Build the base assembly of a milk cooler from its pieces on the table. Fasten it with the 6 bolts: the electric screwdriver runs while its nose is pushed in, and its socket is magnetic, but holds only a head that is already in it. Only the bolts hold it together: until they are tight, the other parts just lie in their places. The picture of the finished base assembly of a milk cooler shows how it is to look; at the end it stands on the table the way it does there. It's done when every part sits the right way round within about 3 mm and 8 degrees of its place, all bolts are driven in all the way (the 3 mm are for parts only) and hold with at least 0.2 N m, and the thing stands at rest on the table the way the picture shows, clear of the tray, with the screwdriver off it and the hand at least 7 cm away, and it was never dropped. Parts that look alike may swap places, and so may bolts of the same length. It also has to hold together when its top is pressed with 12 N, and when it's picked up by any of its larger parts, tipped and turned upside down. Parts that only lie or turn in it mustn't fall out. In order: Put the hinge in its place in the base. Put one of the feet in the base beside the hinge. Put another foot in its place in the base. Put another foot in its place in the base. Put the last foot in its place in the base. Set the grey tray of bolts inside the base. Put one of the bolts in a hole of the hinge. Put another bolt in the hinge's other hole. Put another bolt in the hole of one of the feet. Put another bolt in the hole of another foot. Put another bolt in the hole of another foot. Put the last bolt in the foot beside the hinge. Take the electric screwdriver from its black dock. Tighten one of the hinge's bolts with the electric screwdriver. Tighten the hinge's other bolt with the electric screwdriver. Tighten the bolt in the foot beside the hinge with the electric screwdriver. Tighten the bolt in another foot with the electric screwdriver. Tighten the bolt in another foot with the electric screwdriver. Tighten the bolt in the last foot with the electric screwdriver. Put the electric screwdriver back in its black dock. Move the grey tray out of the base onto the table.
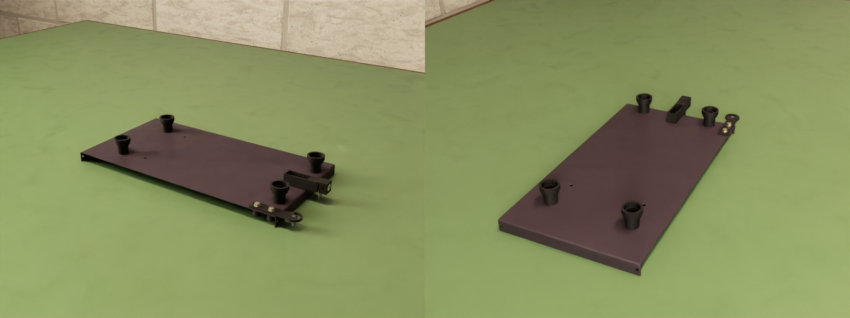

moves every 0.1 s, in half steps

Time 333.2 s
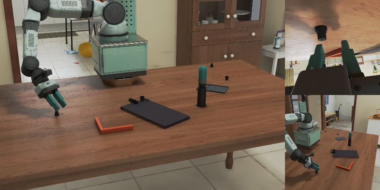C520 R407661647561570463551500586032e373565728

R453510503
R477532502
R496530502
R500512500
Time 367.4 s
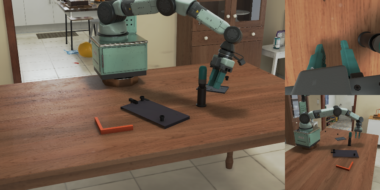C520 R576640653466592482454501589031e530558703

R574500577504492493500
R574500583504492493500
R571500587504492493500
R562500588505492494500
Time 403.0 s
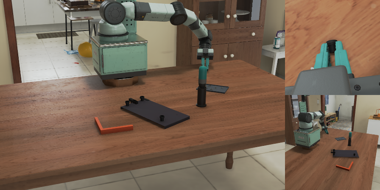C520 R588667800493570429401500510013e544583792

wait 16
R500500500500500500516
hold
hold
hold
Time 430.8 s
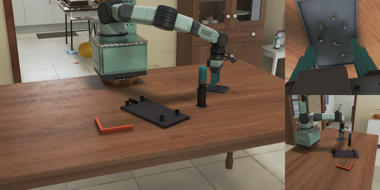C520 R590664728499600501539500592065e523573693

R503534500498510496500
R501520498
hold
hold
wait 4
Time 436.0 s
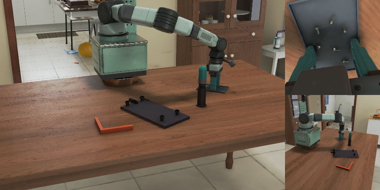C520 R590669728500600500541500591065e524576694

R500502500
R500502500
R500502500
R502502501500500500520
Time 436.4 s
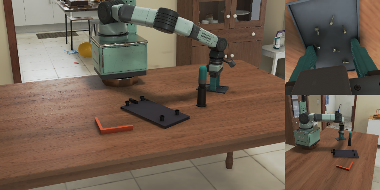C520 R590669728500600500541500591065e524576694

R503502500
hold
R503500500
hold
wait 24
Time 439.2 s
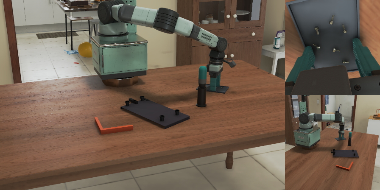C520 R590670728500600500541500591071e524576694

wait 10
R503496500
R503494500
R503490500
R503484500
R501482498
R500484500
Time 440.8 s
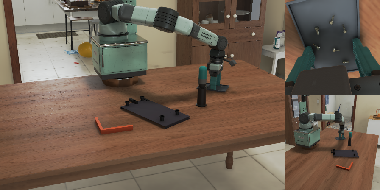C520 R590668727500600500541500591071e524575694

R499486502
R499488502
hold
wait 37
R501488498
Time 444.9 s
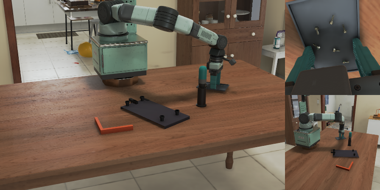C520 R590667728500600500541500591071e524574694

R501470498
R494454498500502500500
R470448493500504500500
R443454484500508500500e454462462
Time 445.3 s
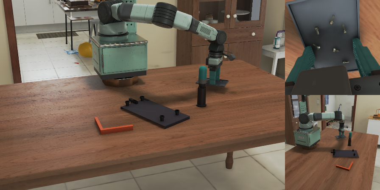C520 R589661727501600500542500591071e521569691

R428462477502508501500
R421472473502506501500
R422478472500506503500
R423480470499506502500e434472464
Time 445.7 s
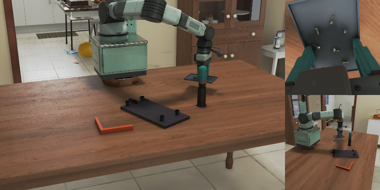C520 R571654722500600500547500588071e508561682

R426482467500506500500
R427484463502504501500
R431486461500504503500
R431490458500506503500e430480475
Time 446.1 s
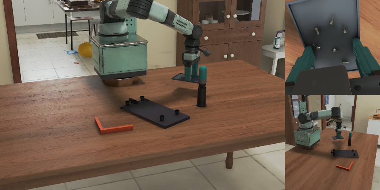C520 R556651714500600500550500587071e494556676

R432490454
R434490448502504501500
R437490445500504500500e420482483
R441490443500506500500
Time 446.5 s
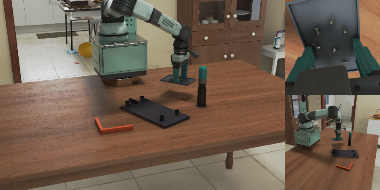C520 R541650703500600500553500585071e477552671

R445488441
R446490437502504501500e426488496
R447492435500506500500
R448494434499506502500
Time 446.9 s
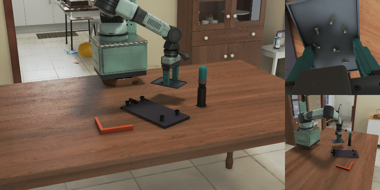C520 R529649690501600500556499583071e461550670

R452496432499506502500e439496501
R455498432502506501500
R459498430
R463498422500504500500
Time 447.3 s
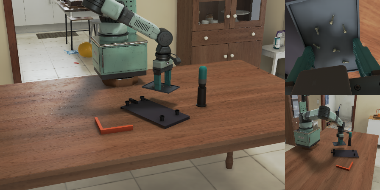C520 R519650675500600500559500581071e449550671

R467502421499506502500
R471506422499508502500e472516500
R474508424500508500500
R476516428500508500500
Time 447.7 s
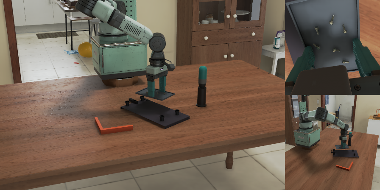C520 R513652658500600500563500578071e442554671

R482534443500506500500
R485548462500506500500
R493546484
R498534496
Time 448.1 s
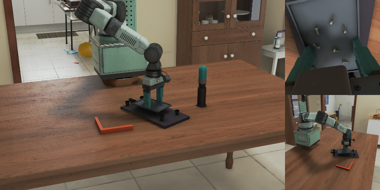C520 R509662649500600500566500575071e442561669

R502514501
hold
hold
hold
hold
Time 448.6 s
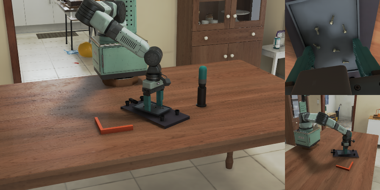C520 R509664650500600500566500575071e443562669

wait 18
R501496498
R501500498
R501502498e500508500
R500502500
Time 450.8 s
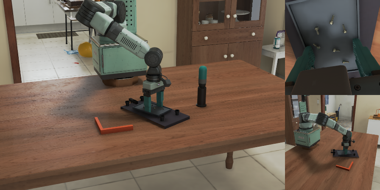C520 R510665649500600500566500575071e443563669

R500500500
R500500500
R501500498
R498502499
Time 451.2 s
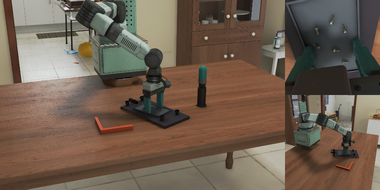C520 R510666649500600500566500575071e443565669

R500500500
R500500500
hold
hold
hold
hold
hold
hold
hold
hold
hold
hold
R500500500500500500500
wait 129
R500500500500500500490
R500500500500500500490
R500500500500500500490
hold
hold
hold
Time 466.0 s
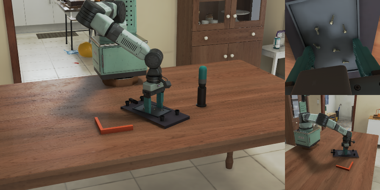C520 R510666649500600500566500575071e443565669

hold
hold
R500498500498500499503
R500486500497500497500
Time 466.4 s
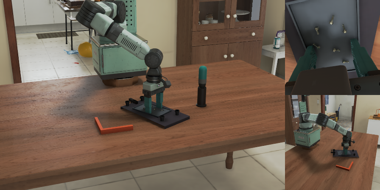C520 R510666649500600500566500575064e443564669

R497472500495500493500
R494470501487502484500
R490474500478504476460e441474518
R487480503476504472460
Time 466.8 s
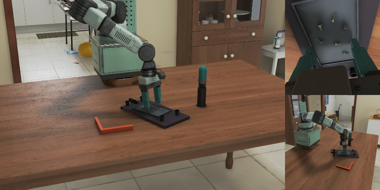C520 R508660649513598488567501574061e435559671

R486484504476502472460
R482488503475502471462e420510527
R480492502475504471500
R482494503475504471500
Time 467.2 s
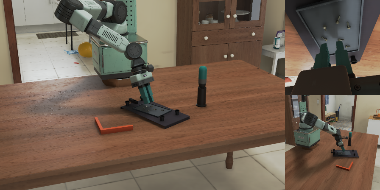C520 R504658650532590470569500572015e419561677

R482496506475502471500
R483500504473502473500
R485504503473502473500e414614563
R489508504473502473500
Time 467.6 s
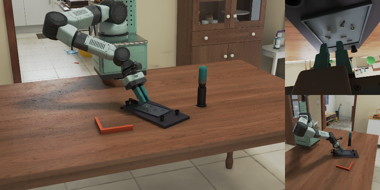C520 R501658651548574453570500571015e400580688

R492514504475504474500
R494520501480504481500
R498520499487502487500
R498514499492500494500
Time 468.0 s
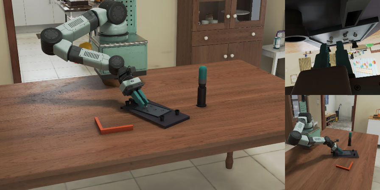C520 R500662651556561444571499570015e391600701

hold
hold
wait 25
R502502501
R500504503
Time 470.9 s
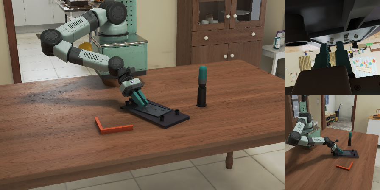C520 R500662651556560443571500570015e391602703

R500506503
hold
R500504500
R500506500
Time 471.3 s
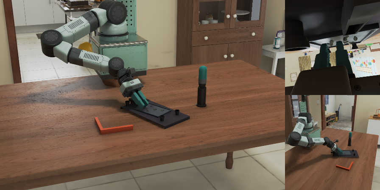C520 R500663652556560443571500570015e391603703

hold
R500502500
R500500500500500500485
hold
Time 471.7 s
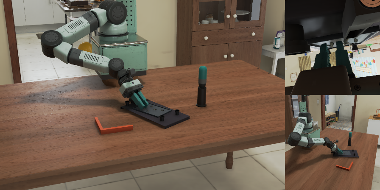C520 R500663652556560443571500570015e391604703

hold
hold
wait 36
R500490500502498501500
R500480500505494504500
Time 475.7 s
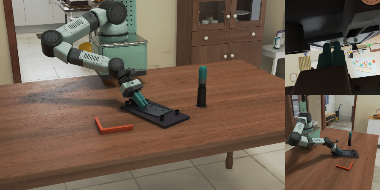C520 R500663652556560444571500571006e391602703

R500478503509484510500
R501480506513476516500
R501482508516474518500
R503486513515472520500
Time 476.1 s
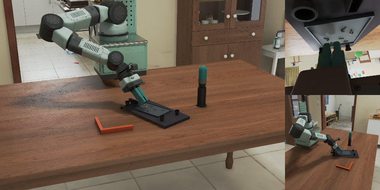C520 R500658653557571458560500580006e396579692

R501490514512472520500
R502490517513472521500
R502492520512472523500
R502494520509472523500
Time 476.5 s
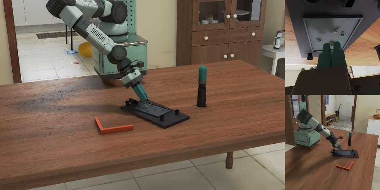C520 R501656657552582476542500591006e412552683

R502494523509472523500
R500494526509472523500
R500496526506472524500
R501498527504472524500
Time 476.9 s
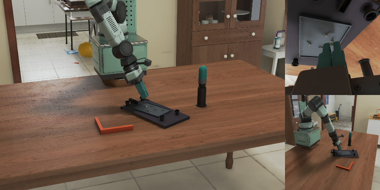C520 R501655662540591491521500598006e441530681

R503500528504472524500
R504500529502472525500
R503500528500472526500
R501502530500472526500
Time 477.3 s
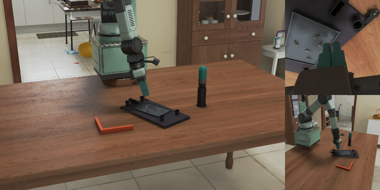C520 R502655668524597499501501600006e471520686

R501504530500472526500
R503504531498472524500
R501504530495472525500
R501504530495472525500
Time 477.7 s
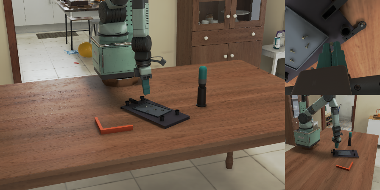C520 R502656674506600501479500598006e493519695

R500506528492472525500
R500508528492472525500
R502508525491472524500
R502510525489472522500
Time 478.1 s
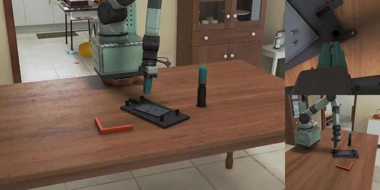C520 R502657680489599495460500592006e512521707

R501512524488472521500
R500512518488474521500
R502514517485472521500
R500516516486472520500
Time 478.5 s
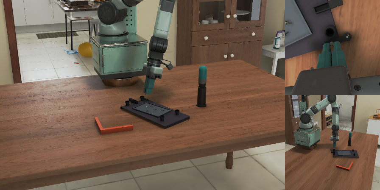C520 R503660685476595482442501581006e528527721

R498516512486474517500
R498514506487480513500
R500514503491486508500
R499514502
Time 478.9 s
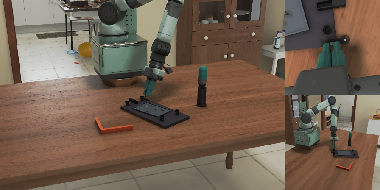C520 R502663686471591470430501571006e537535731

R499510502
R500504500
hold
hold
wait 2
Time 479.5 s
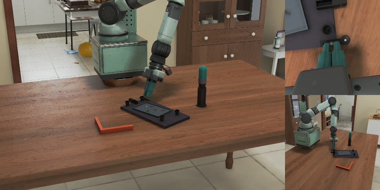C520 R502665687471591470429501571006e537536731

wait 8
R500502500
R499504502
R499504502
R500502500
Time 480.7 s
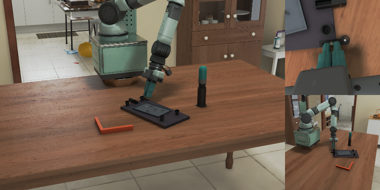C520 R502665687471591470429501571006e537536730

R500502500
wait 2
R500502500
hold
R500502500
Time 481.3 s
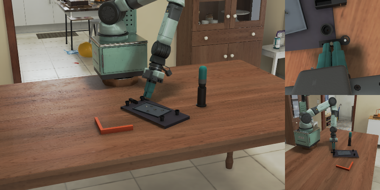C520 R502666687471591470429501571006e537537730

R500502500
R500502500
R500502500
R500502500
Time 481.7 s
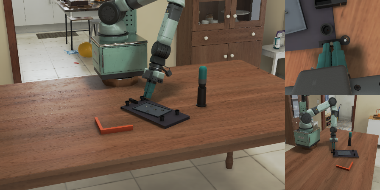C520 R502666687471591470429501571006e537537730

hold
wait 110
R500500500500500500514
R500500500500500500505
hold
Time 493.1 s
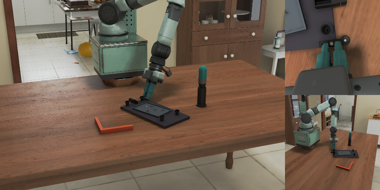C520 R502666687471591470429501571016e537537730

hold
R500498500
R500482500501502498500
R502466501507502495500
